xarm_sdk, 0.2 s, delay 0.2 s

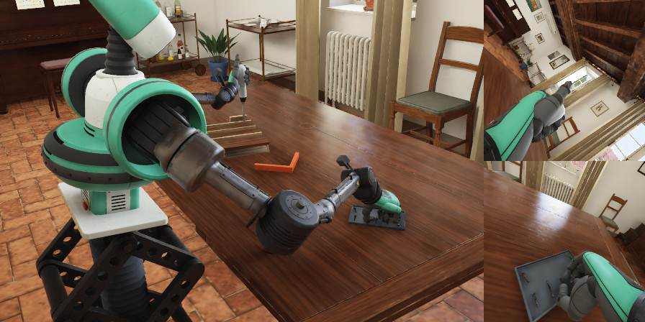R 622 -249 6, 7 24 -97, 98 -21 2, 2, tips 17 35 106, 18 60 108, 6 43 75, -10 40 67, -21 39 60. L 732 550 264, 95 -16 25, -14 -98 -11, 0, tips 69 -94 79, 21 -36 78, 5 -29 67, -11 -27 64, -27 -33 69. Base. Camera -230 -1033 706, 44 79 -41, 86 -50 -4
right.set_servo_cartesian([621.6, -248.9, 5.7, 178.7, -14.4, 78.3])
right.set_gripper_position(17)
right.move_thumb(17.5, 34.7, 106.5)
right.move_index(18.3, 59.6, 107.9)
right.move_middle(6.3, 43.5, 74.6)
right.move_ring(-9.8, 40.2, 66.6)
right.move_little(-21.4, 38.9, 60.2)
left.set_servo_cartesian([731.9, 550.2, 264.5, -23.0, -74.1, -165.8])
left.set_gripper_position(0)
left.move_thumb(68.7, -93.9, 78.8)
left.move_index(21.0, -35.9, 78.1)
left.move_middle(5.1, -29.3, 67.3)
left.move_ring(-10.5, -27.4, 63.6)
left.move_little(-26.7, -32.9, 68.9)
base.move(0.0, 0.0, 0.0)

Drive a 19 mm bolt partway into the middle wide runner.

right.set_servo_cartesian([623.2, -249.1, -2.2, 178.8, -14.2, 78.3])
right.move_thumb(17.9, 33.9, 106.7)
right.move_index(18.3, 59.1, 108.2)
right.move_middle(6.2, 43.6, 73.8)
right.move_ring(-9.8, 40.9, 66.1)
right.move_little(-21.2, 38.2, 59.6)
left.set_servo_cartesian([731.5, 550.5, 256.4, -22.4, -74.2, -166.5])
left.move_thumb(64.4, -95.4, 80.5)
left.move_index(22.0, -36.5, 72.9)
left.move_middle(4.9, -31.4, 60.4)
left.move_ring(-10.9, -29.6, 59.1)
left.move_little(-26.9, -33.2, 65.4)
base.move(0.0, -0.1, 0.0)
